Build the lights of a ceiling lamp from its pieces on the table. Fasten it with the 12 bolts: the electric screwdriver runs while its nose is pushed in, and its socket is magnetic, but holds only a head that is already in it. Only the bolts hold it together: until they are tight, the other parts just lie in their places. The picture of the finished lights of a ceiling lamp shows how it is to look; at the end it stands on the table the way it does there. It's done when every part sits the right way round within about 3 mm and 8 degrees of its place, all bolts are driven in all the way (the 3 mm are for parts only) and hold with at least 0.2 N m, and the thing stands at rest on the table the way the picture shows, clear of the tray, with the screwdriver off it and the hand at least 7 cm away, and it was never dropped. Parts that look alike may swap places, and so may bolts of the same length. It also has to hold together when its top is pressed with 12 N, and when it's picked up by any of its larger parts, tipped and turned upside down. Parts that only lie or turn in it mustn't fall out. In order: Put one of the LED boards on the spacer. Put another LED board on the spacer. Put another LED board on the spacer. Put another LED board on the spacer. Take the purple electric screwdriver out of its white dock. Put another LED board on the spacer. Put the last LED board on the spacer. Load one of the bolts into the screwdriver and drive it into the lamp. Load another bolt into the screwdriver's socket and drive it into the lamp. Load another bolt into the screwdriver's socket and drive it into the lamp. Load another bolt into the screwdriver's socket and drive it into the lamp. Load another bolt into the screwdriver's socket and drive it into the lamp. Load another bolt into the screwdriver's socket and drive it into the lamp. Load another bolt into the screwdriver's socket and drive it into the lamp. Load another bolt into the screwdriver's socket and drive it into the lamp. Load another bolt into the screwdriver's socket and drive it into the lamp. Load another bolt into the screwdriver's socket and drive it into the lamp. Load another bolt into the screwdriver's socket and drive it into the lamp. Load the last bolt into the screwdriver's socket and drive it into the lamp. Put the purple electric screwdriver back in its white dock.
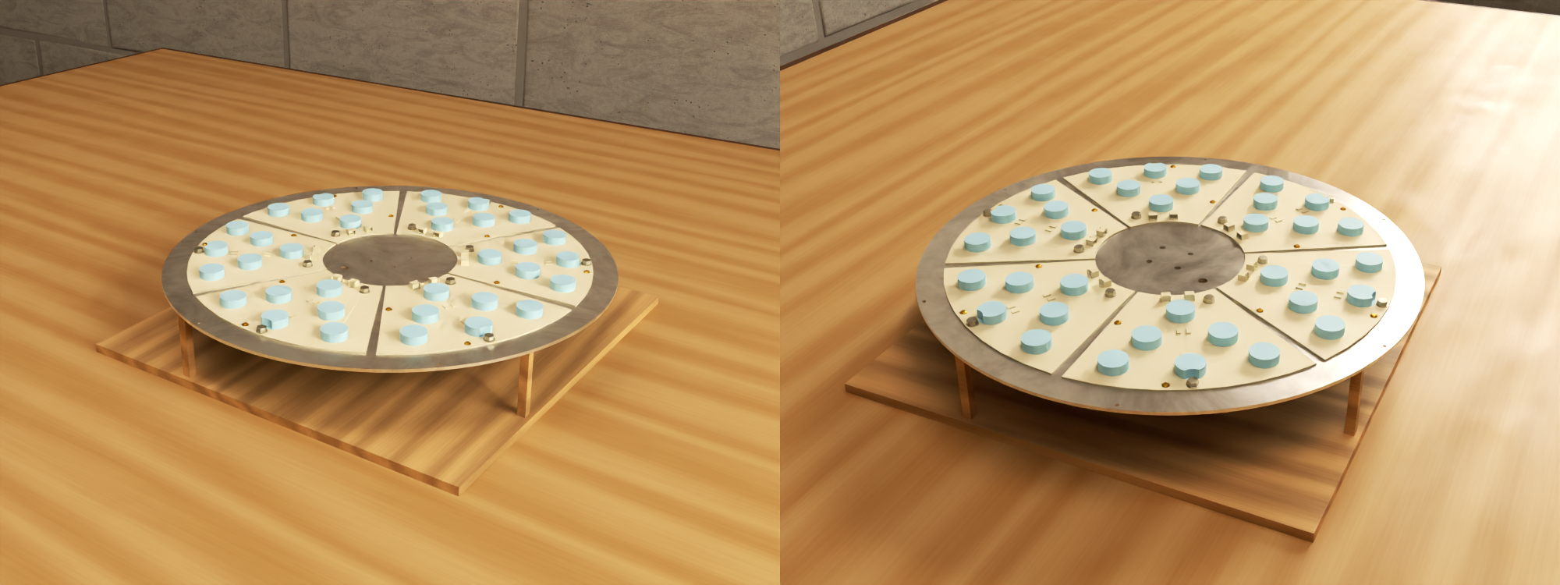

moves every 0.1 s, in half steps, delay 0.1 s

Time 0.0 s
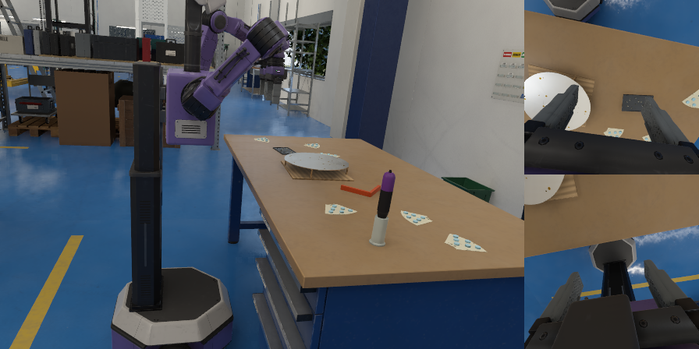C517 R512540633500600501520501402094e500485550 L505547746501600500479500598094e446467691

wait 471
R503500501
R513504503501502497500
R527510504504504494500
R547518508508506489500
R567524513512510485500
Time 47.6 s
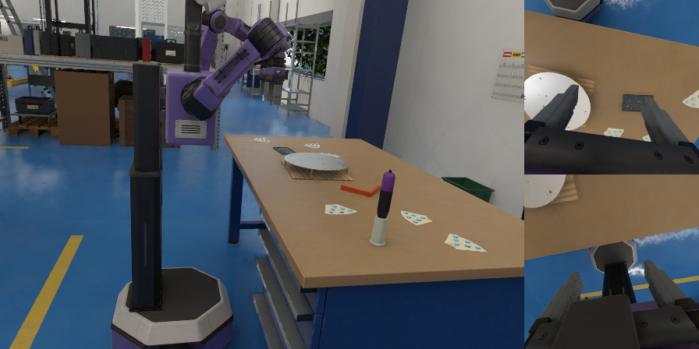C517 R514541634502600501519501402094e500485550 L505547746501600500479500598094e446467691

R590532515516512479500
R610540519519516475500
R630548518521516470500
R647556516523518466500e535546489
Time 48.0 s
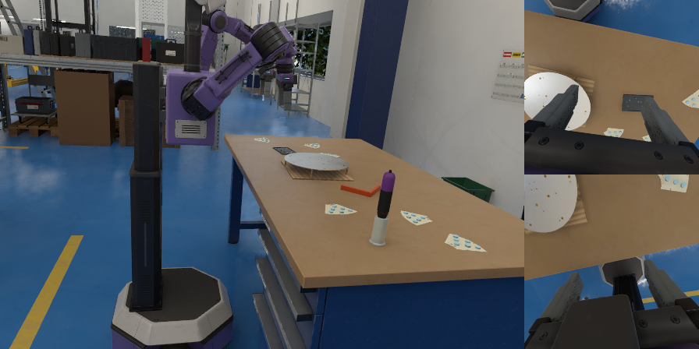C517 R527546636512599509513507401094e503488549 L505547746501600500479500598094e446467691

R661562513528518461500
R670568509530520458500
R676572503534518456500
R674574500535516453500
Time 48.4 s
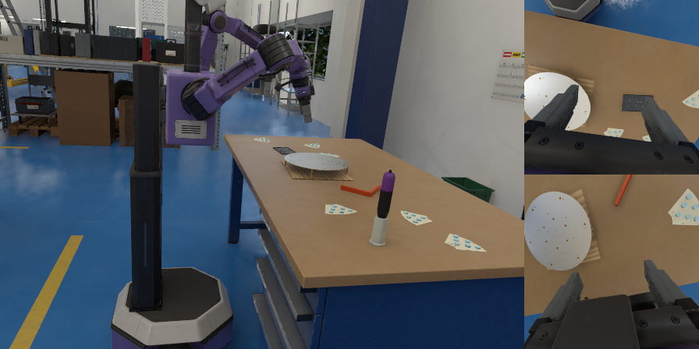C517 R551555638532593519506519402094e508495548 L505547746501600500479500598094e446467691

R671572497539514453500
R662566497546514453500e529570474
R648556500552510456500e524568472
R626538502558508460500e517562471
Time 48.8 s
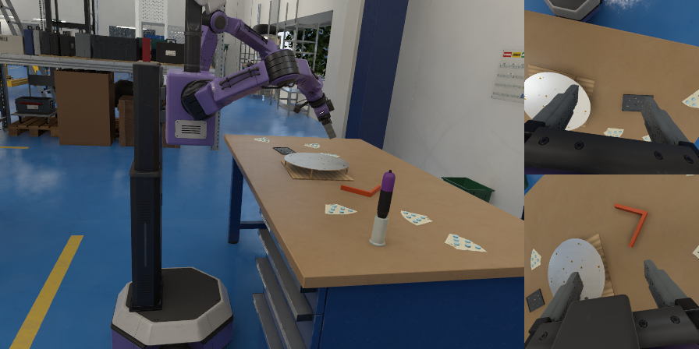C517 R580566638556575535504540408094e514507544 L505547746501600500479500598094e446467691

R599516506564502468500e511556468
R571494512569498477500e504548467
R547478514569492486500e501540466
R526468516568488497500e497534468
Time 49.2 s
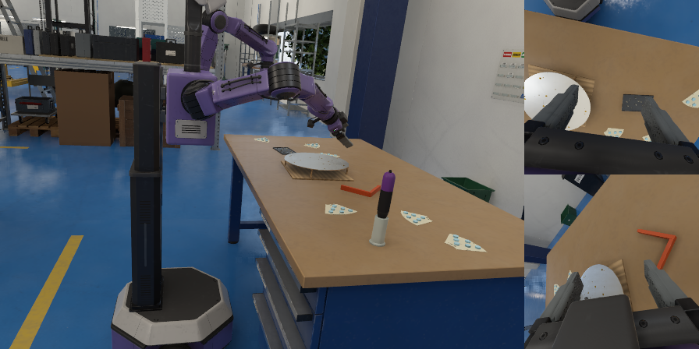C517 R592568639566554553510563423094e516513541 L505547746501600500479500598094e446467691

R509466513562484507500e495530469
R492468511557478516500e492526470
R480476505551476526500
R470490499541472533500e491520473
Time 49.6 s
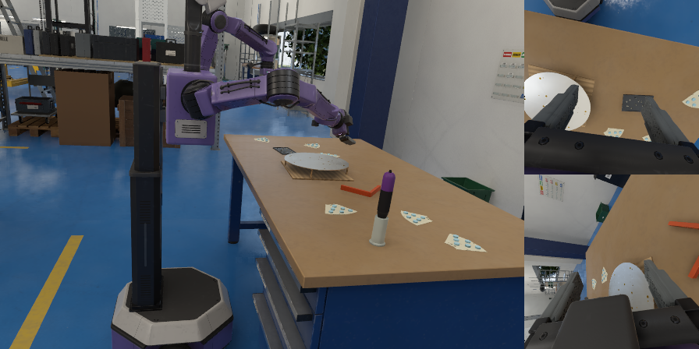C517 R594562641558533574512587451094e515519536 L505547746501600500479500598094e446467691

R460506491530472543500e492518475
R454520485520472548500e491514478
R450538476508474556500e492512479
R448554468496478563500e493510486
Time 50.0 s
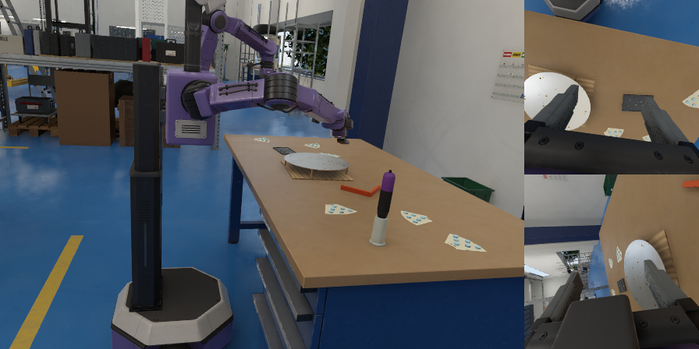C517 R589563640541532585500593465094e514521533 L505547746501600500479500598094e446467691

R448564459486484565500e495506489
R450572449475490566500e496502493
R453574443466496566500e498498496
R460574433459504565500e500494500
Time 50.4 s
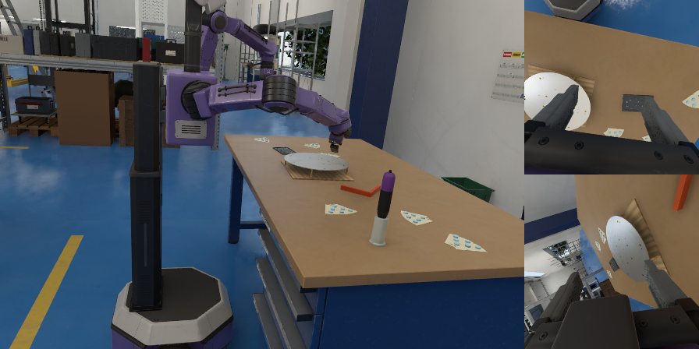C517 R581573635520548585474587458094e513522530 L505547746501600500479500598094e446467691

R466572428453512562500e501492506
R473570420448518557500e502490508
R479562414444524553500e503490510
R486556411443530547500e504488512
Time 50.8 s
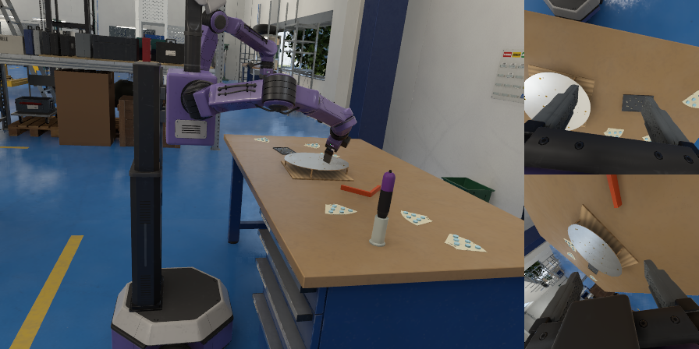C517 R576584624505570571447562442094e513521530 L505547746501600500479500598094e446467691

R494548407442536540500e504488512
R498540407443538533500e504488512
R504532406444540526500e504488512
R507524407445540521500e504488512
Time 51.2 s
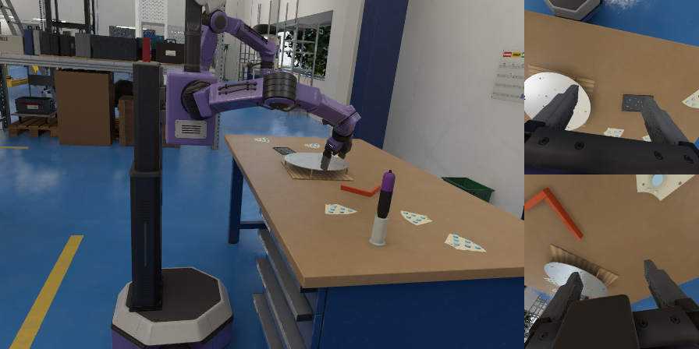C517 R575592608498590544425528440094e513520532 L505547746501600500479500598094e446467691

R511518411449540514500e503490510
R512510418454538510500e503490510
R513506424458536505500e503492510
R513500433462532504500e502492508
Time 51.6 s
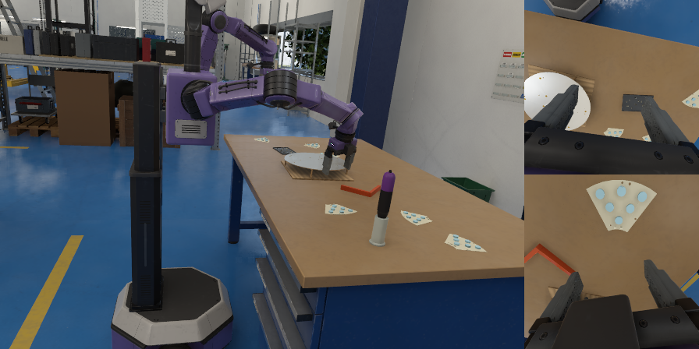C517 R576595594499598520413509452094e513518533 L505547746501600500479500598094e446467691

R512498440467530501500
R511496450472524498500e501494506
R509496460477520498500
R507498470484514499500
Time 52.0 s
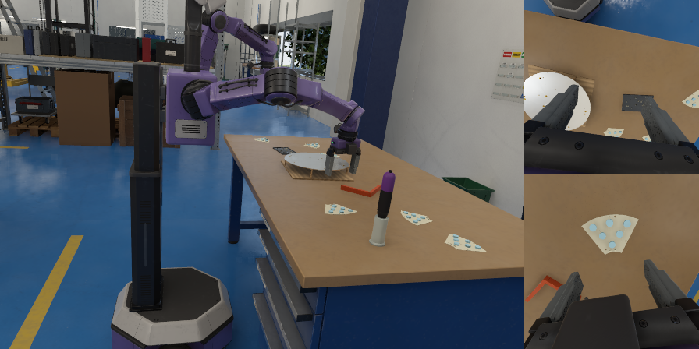C517 R578594587500600506407502463094e514517534 L505547746501600500479500598094e446467691

R505498479488510499500
hold
hold
hold
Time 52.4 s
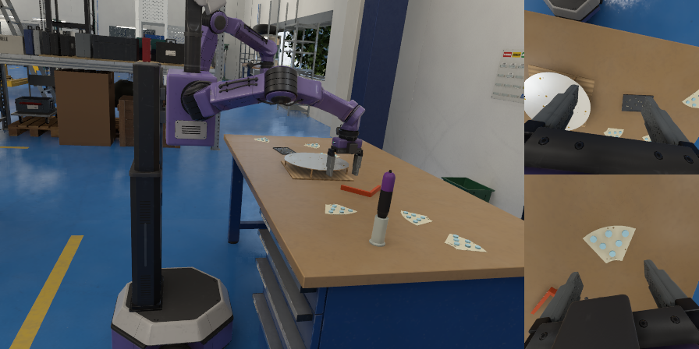C517 R579594583501600500405501468094e514516535 L505547746501600500479500598094e446467691

hold
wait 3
R500500500500500500478
R500510500
R498526501e505516497
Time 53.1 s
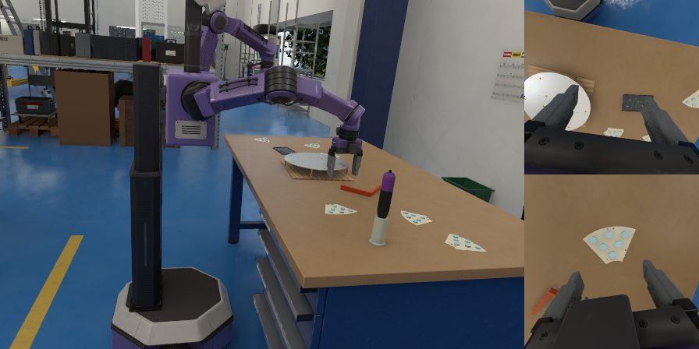C517 R579594583501600500405501468075e514516535 L505547746501600500479500598094e446467691

R498558501
R500592500
R500618500e519552511
R499628503
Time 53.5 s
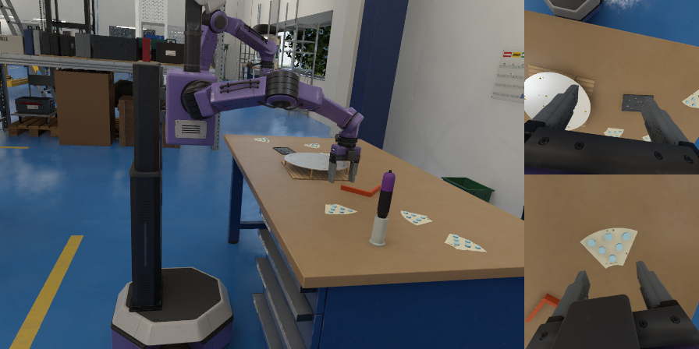C517 R579605584500600499405500468072e516521536 L505547746501600500479500598094e446467691

R499612503
R498586501
R500552500
R499528498
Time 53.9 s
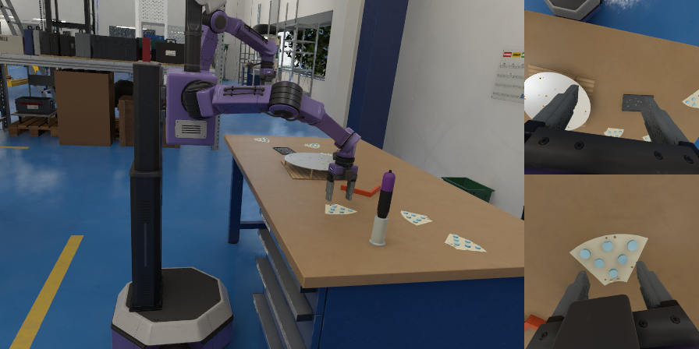C517 R579619584500600499405500468072e518527538 L505547746501600500479500598094e446467691

hold
hold
hold
hold
hold
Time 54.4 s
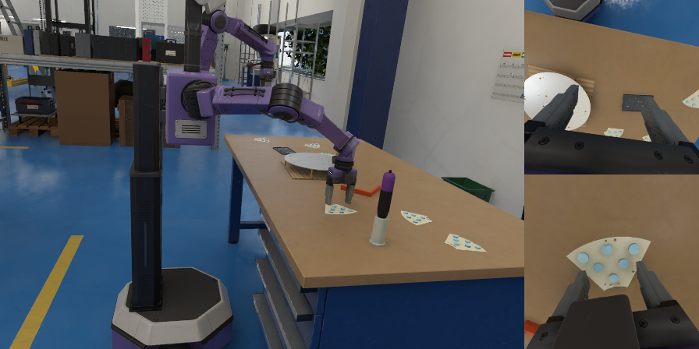C517 R579621584501600500405501468072e518528539 L505547746501600500479500598094e446467691

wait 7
R500502500
R500508500
R500516500
R501524497
R501526497
R501522497
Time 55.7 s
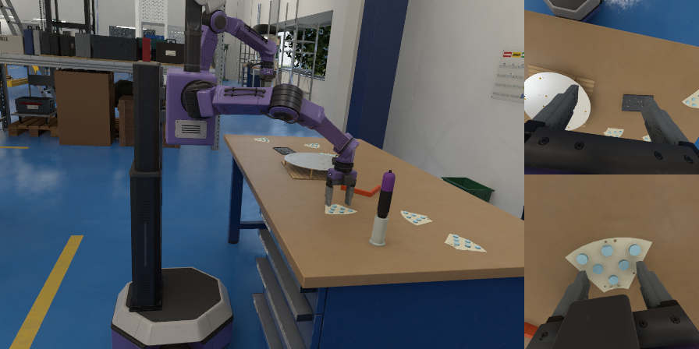C517 R579624584501600500405500468072e519530539 L505547746501600500479500598094e446467691

R502516499
hold
R500506500
hold
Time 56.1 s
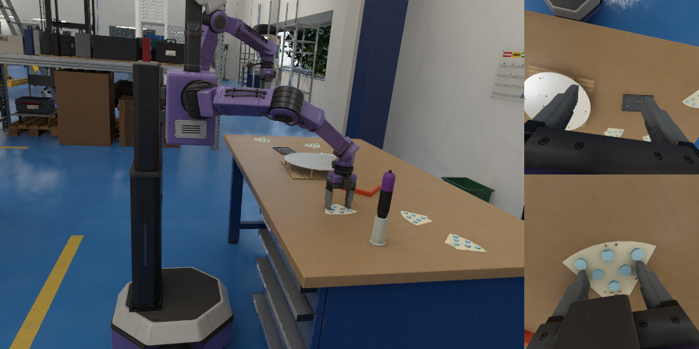C517 R579626583501600500405500468072e519531540 L505547746501600500479500598094e446467691

hold
R500500500500502500475
Re497506495
hold
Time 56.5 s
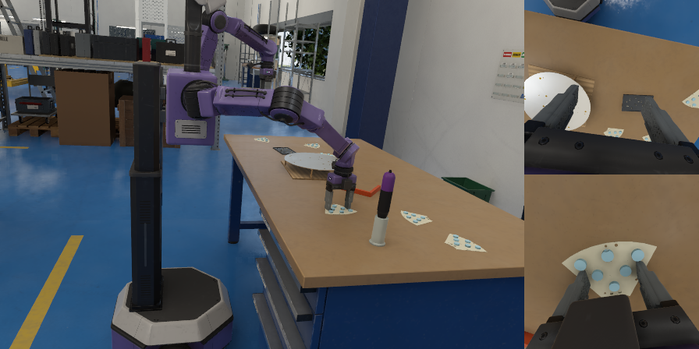C517 R579627583501600500405501469057e519531540 L505547746501600500479500598094e446467691

hold
hold
hold
hold
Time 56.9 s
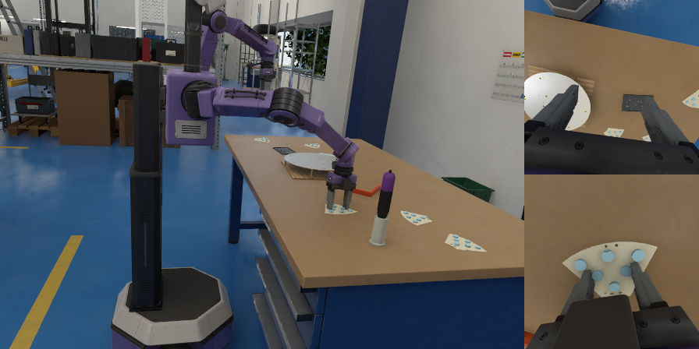C517 R579627583501600500405501469057e519532539 L505547746501600500479500598094e446467691

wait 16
R500498500
R500488500
R499472498
R499442498
R496414496500496500500
R485392488500482500500e472452458
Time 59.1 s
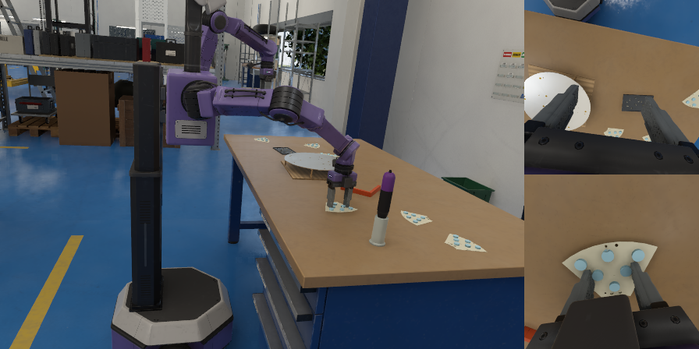C517 R579622583501600500405501469057e518528538 L505547746501600500479500598094e446467691

R469386478500464500500
R453402465500444500500
R442426455501430502500
R435448450499420503500e441498422
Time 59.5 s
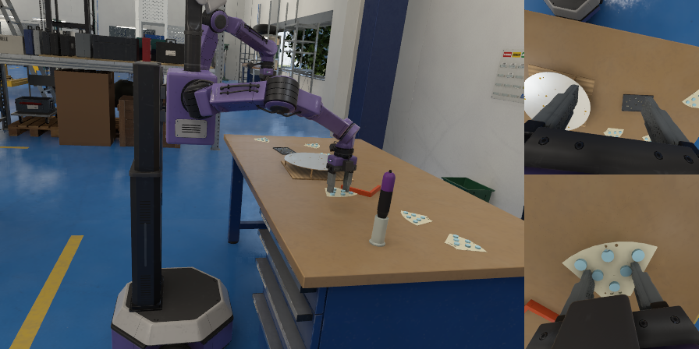C517 R576608581502600500410502456057e514522531 L505547746501600500479500598094e446466691

R433462446499416503500
R430468446498412501500
R431470443498412501500
R428470442498412501500
